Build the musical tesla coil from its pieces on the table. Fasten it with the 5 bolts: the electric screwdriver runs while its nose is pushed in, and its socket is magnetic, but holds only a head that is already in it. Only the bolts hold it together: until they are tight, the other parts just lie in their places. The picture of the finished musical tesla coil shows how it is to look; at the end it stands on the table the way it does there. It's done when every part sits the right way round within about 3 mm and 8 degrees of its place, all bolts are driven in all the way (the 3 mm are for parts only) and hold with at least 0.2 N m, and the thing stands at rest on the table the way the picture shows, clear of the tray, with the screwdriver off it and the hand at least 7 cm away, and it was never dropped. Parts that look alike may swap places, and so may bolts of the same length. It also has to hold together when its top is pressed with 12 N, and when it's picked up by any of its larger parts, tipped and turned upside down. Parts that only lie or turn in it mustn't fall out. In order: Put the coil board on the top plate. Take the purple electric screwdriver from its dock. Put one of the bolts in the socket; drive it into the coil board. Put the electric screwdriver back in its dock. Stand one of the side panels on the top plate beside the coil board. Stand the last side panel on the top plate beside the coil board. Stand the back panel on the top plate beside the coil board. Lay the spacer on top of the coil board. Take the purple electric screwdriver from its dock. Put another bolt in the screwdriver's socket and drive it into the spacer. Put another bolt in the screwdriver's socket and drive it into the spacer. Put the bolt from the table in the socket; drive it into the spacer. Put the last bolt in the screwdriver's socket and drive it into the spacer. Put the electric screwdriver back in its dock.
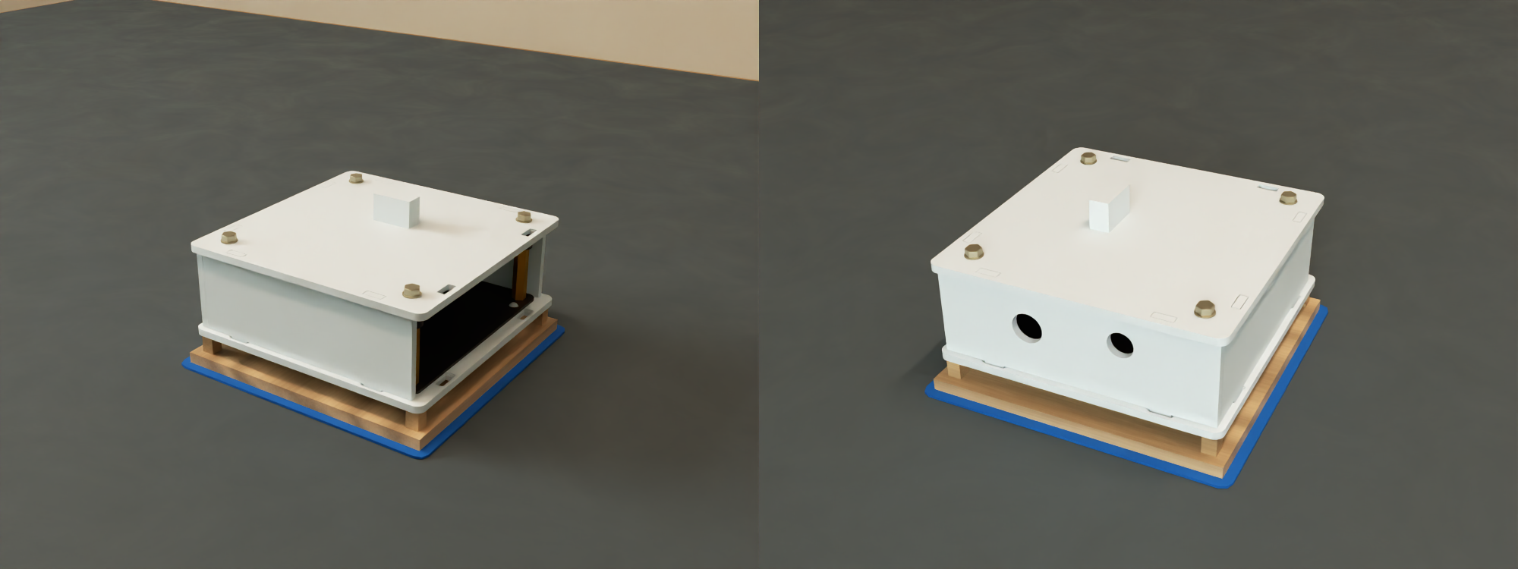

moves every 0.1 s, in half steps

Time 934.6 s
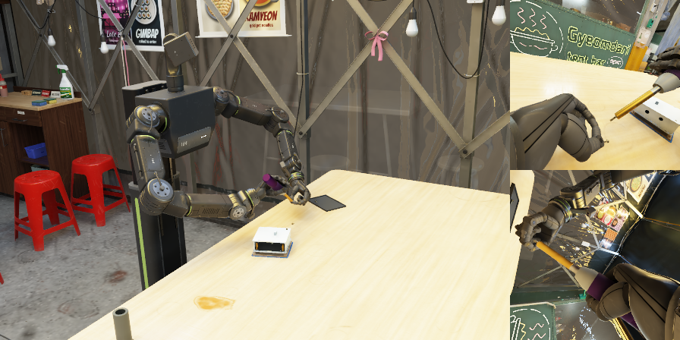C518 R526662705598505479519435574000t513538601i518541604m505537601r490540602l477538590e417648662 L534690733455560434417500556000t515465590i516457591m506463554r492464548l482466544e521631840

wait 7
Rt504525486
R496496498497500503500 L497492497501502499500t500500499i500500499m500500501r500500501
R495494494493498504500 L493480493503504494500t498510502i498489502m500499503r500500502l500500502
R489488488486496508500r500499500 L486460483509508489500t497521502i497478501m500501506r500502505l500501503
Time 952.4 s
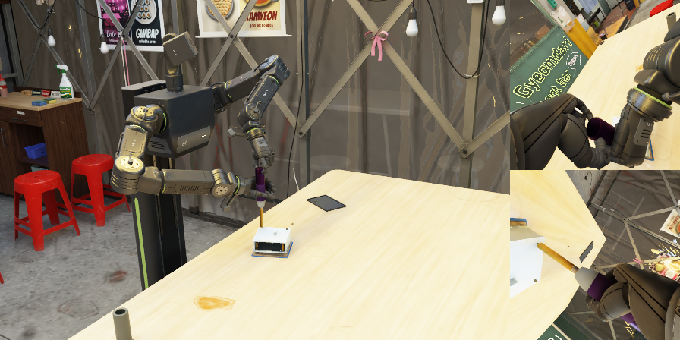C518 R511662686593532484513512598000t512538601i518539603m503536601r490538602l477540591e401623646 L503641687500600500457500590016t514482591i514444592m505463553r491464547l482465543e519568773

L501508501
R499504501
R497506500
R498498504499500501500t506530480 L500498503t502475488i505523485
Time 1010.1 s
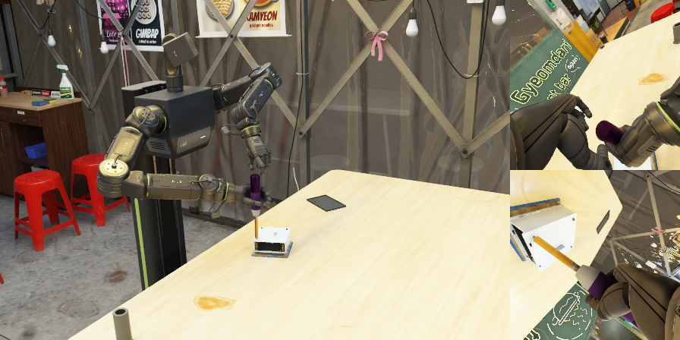C518 R506660661583526452547511587000t511540600i517539604m503537602r490538602l477539592e389626648 L499635666500600501456499590031t513491591i513431592m506464563r492466556l482467550e511573759

L497536497
L497530500e512540492
L499520501
L497512503e509528497
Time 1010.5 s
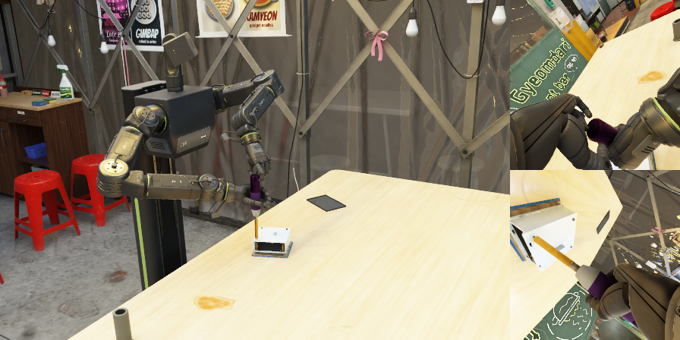C518 R506660661583526452547511587000t511540600i517539604m503537602r490538602l477539591e389626648 L498640665500600500456500590031t513491591i513431592m506464562r492466556l482467550e513579757

L498506504
hold
Lm499500501
hold
Ri498478487
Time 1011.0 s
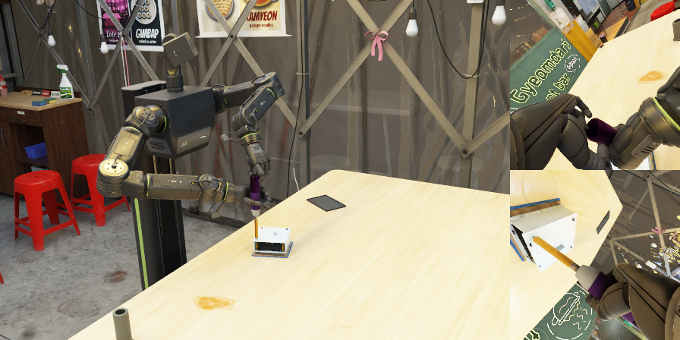C518 R506660661584526452547511587000t511540600i518540604m503537602r490538602l477539591e389626648 L498640665500600500456500590031t513491591i513431592m505464562r492466556l482467550e513581757

hold
Lt500496500i501504500
Ri498477486l501499500
Li500505500
Lt500495500i500505500
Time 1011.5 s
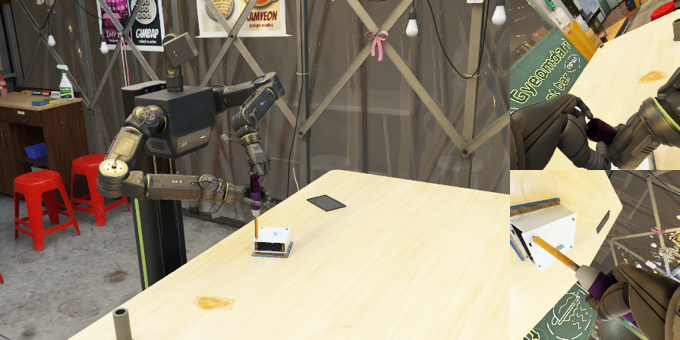C518 R506660661584526452547511587000t511540600i517540604m503537602r490538602l477539592e389626648 L498640665500600500456500590025t513487591i513435592m505464562r492466556l482467550e513581757

Li501505500
Rl502498499 Li501505500
Lt500502500i500505500
Lt500503499i500505500
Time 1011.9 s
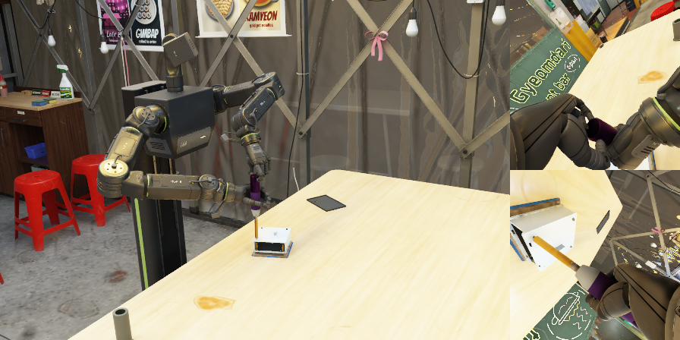C518 R506660661584526452547511587000t511540600i517540604m503537602r490538602l477539591e389626648 L498640665500600500456500590020t513484591i514441592m505464562r492466556l482467550e513581757

Li500505500
Li501505500
Rl501499499 Lt501494499i501505498m501500500r500500499l500500499
Lt501485497i502512494m501499498r500500498l500500498
Lt502478493i504519488m500500497r500500497l501500498
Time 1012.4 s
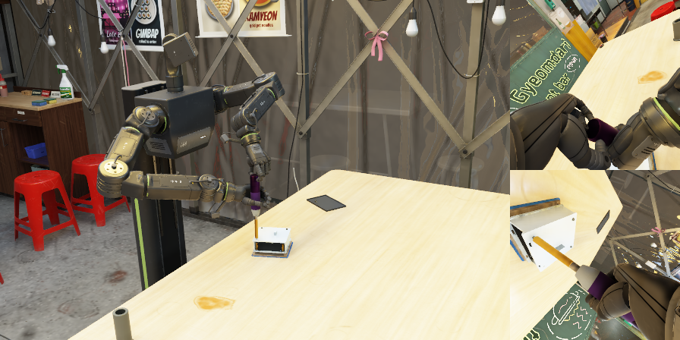C518 R506660661583526451548511587000t511540600i517540604m503537602r490538602l478539591e388626648 L498640665500600500456500590018t513485590i514444592m505464561r492466555l482467550e513581757

Lt503477491i505521486l501500498
Ri498477485 Lt503476491i505523485m500500497r500500498l501500498
Lt503475490i505524485r500500498
Rl500500501 Li506524484m500500497r500500498l500500498
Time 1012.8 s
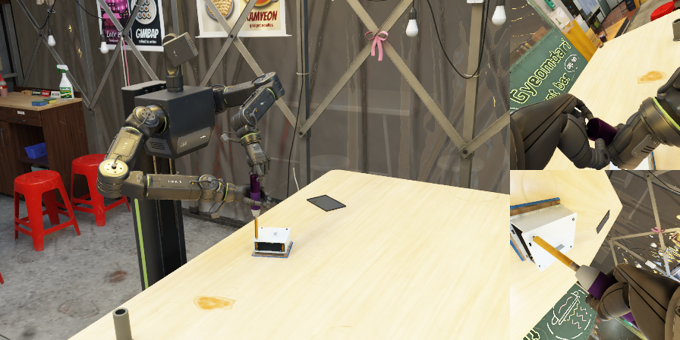C518 R506660661584526451548510587000t511540600i517538603m503537602r490538602l478538591e388626648 L498640666500600500457500590016t513482591i514444592m505463557r492466552l483467547e513581757

Ri498479487 Lt503476489r500500498l500500498
Rl500499500 Li506525483m500500498r500500498
Ri498480488l502497499 Lm500500498r500500498l500500498
Ri498479487 Lr500500498
Rl502498499 Lm500499498l500499498
R500502503 L500506503r499499499e503514497
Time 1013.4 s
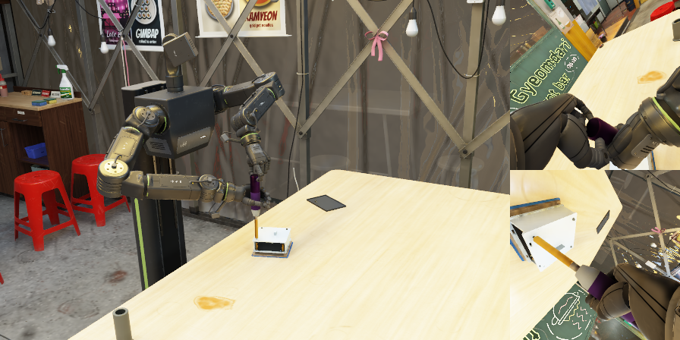C518 R506660661584526452547511587000t511540600i517539604m503537602r490538602l477539592e389626648 L498640666500600500457500590016t513482591i514443592m505463554r492466549l482467544e513581757

R500504503 L500508503
R499506501 L500510503r500499499l500499499e507526499
R499506501 L500510503499500499500r500499499
L500510503e507530499
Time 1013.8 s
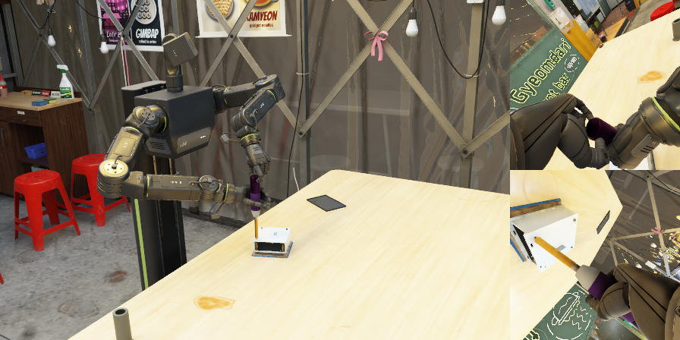C518 R506661661584526452547510588000t511540600i517539604m503537602r490538602l477538591e389626648 L498640666500600500457500590016t513481591i514443592m505462553r492465547l482465543e514583757

R499504501 Lr500499499
L500508503i506525484e507528499
R500504503
L500508503
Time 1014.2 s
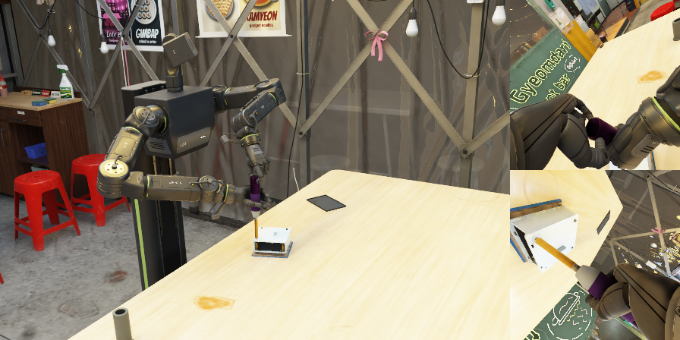C518 R506661661584526452547511587000t511540600i517539604m503537602r490538602l477538591e389627648 L498641666500600500457500590016t513481591i514443592m505462553r492464547l482465542e515587757

L500510503i506525483
R498504504
L501510501
R500506503 L501510501
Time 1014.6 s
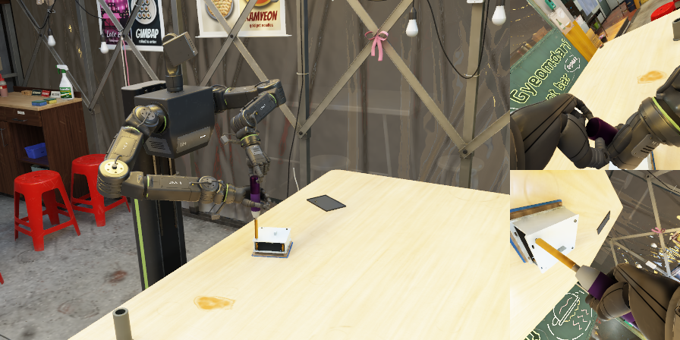C518 R506661661584526452547511588000t511540600i517539604m503537602r490538602l477538591e389627648 L498641666500600499457501590016t513481591i514443592m505462553r492464547l482465542e516587757

L501512501
R498506504 Le501520499
hold
Lt502477489e504530499
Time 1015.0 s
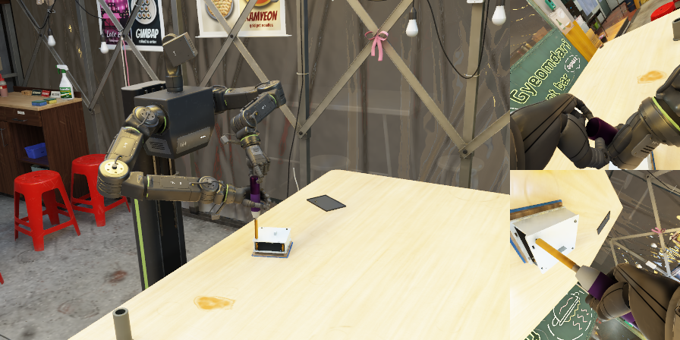C518 R506662661584526452547510588000t511540600i517539604m503537602r490538602l477538591e389627648 L498641666500600499457501590016t514481591i514443592m505462553r492464547l482465542e516589757

R500506503 L501512499
hold
hold
hold
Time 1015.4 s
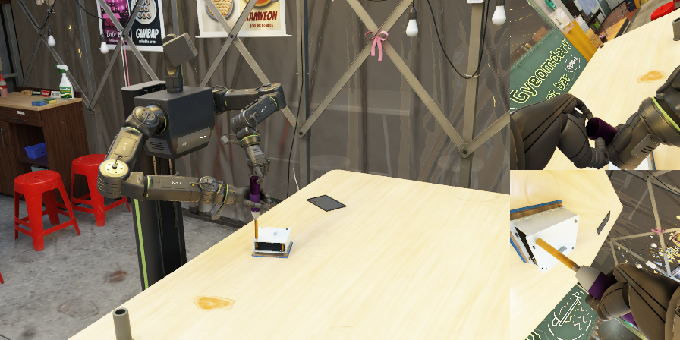C518 R506662661584527452547510588000t511540600i517539604m503537602r490538602l477538591e389627648 L498641665500600499456501590016t513481591i514443592m505462553r492464547l482465542e516591757

hold
hold
hold
hold
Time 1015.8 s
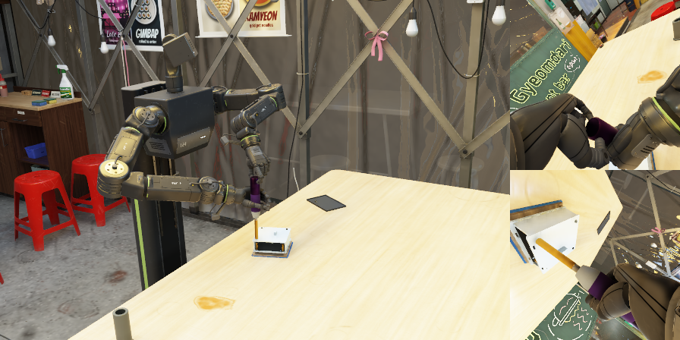C518 R506662661584527452547510588000t511540600i517539604m503537602r490538602l477538591e389627648 L498641665500600499456501590016t513481591i514443592m505462553r492464547l482465542e516591757

Rl502499499
hold
hold
Rl501500500 L500508503
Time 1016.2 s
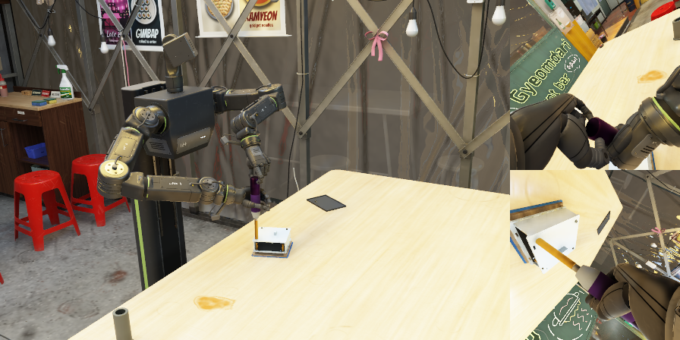C518 R506662661584527452547510588000t511540600i517539604m503537602r490538602l478538590e389627648 L498642665500600499456501590016t513481591i514443592m505462553r492464547l482465542e516591757

hold
hold
hold
Lt502477488
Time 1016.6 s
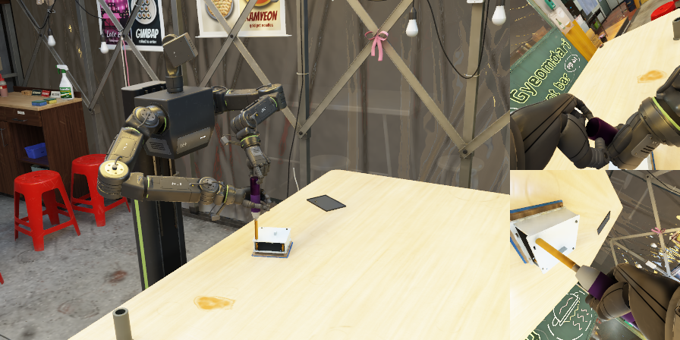C518 R506662661584526452547510588000t511540600i517539604m503537602r490538602l477538591e389627648 L498642665500600500456501590016t513481591i514443592m505462553r492464547l482465542e516591757

hold
hold
hold
hold
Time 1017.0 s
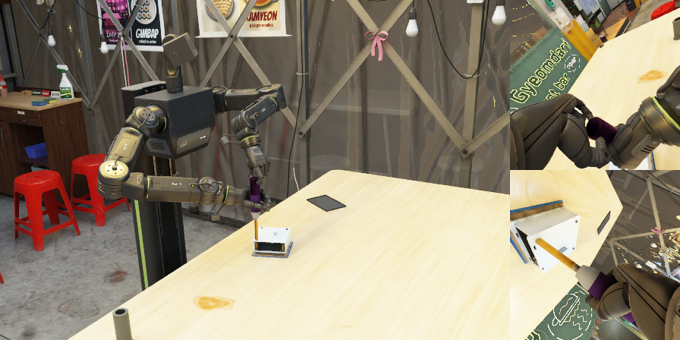C518 R506662661584526452547510588000t511540600i517539604m503537602r490538602l477538591e389627648 L498642665500600500456501590016t515481591i514443592m505462553r492464547l482465542e516591757

hold
hold
Lt501477488
hold
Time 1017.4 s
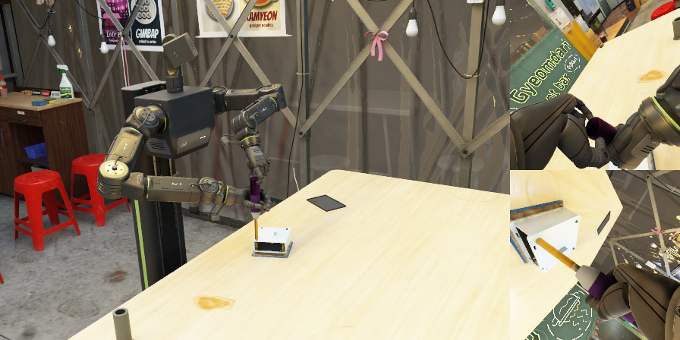C518 R506662661584526452547510588000t511540600i517539604m503537602r490538602l477538591e389627648 L498642665500600499456501590016t514481591i514443592m505462553r492464547l482465542e516591757

hold
R500498506
hold
R500496506t509527483 L500504503t501477488
R500494506 L500502503
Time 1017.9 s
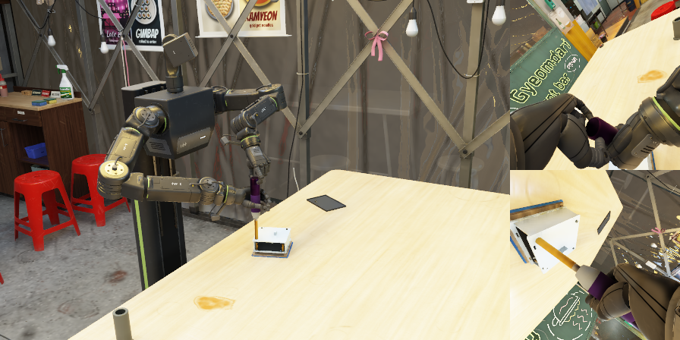C518 R506662661584526452547510588000t511540600i517539604m503537602r490538602l478538591e389627648 L498642665500600500456500590016t514481591i514443592m505462553r492464547l482465542e516591757

Rl499500500
L500500503t501477489i505524485
R498496504 Lt500489496i502513495
Rl501499500 L500500503t500501500i500501500
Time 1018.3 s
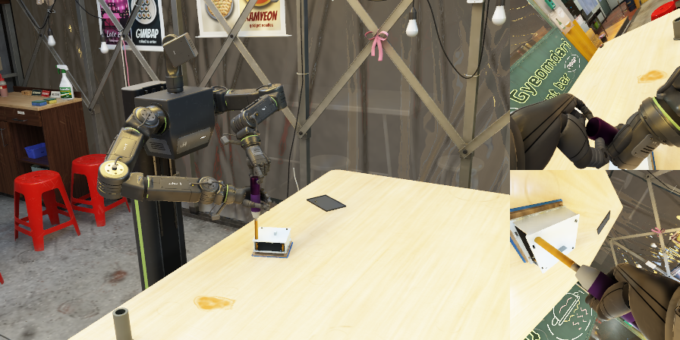C518 R506662661584526452547510588000t511540600i517539604m503537602r490538602l477539591e389627648 L498641665500600500456500590016t513481591i514443593m505462553r492464547l482465542e516591758

Li500499500
Lt500502500i500498500
Lt500502500i500498500
Lt499504500i499497500
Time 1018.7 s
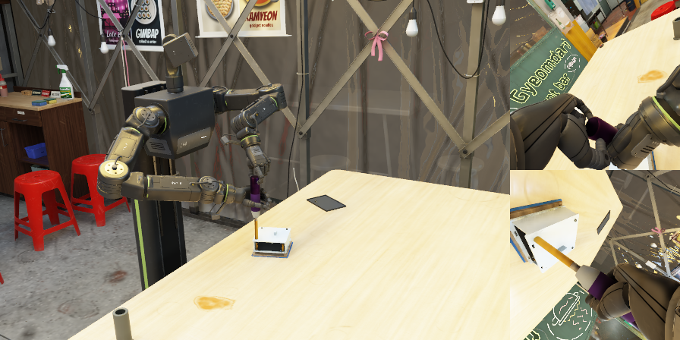C518 R506661661584526452547510588000t511540600i517539604m503537602r490538602l477539591e389627648 L498641665500600500456500590019t514483591i514441593m505462553r492464547l482465542e516591758

Lt499509500i499490499m500501504r500502502l500501503
R498500504 Lt499511501m500500505r500502505
Lt499505500m500500505r500501504l500501505
Lt500500499m500500505r500500503l500501503
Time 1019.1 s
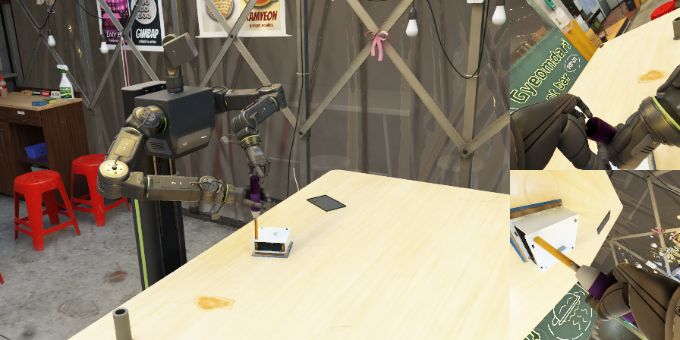C518 R506661661584526452547511587000t511540600i517539604m503537602r490538602l477539591e389627648 L498642665500600500456500590033t512493592i513431592m505463557r492466551l482467546e516591758

Lm500500505r500499504
R499500501503500500500 L498498504m500501505l500500501
R494500497507500496500 L498498504m500500505l500500501
R490498490514500492500 L498496504r500500501
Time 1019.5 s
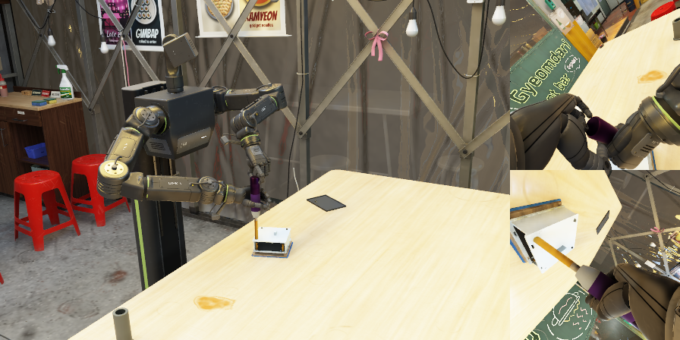C518 R506661661584526452547509588000t511540600i517539604m503537602r490538602l477539591e388627648 L498641665500600499457501590030t513491591i513431592m505464561r492465554l482467548e516591758

R484498482520502487500 L500490503m500499504r500501501l501500502
R480498475527500483500 L499482501
R478502471532500478500 L501472504m500500499
R476506468533500477500 L505464511
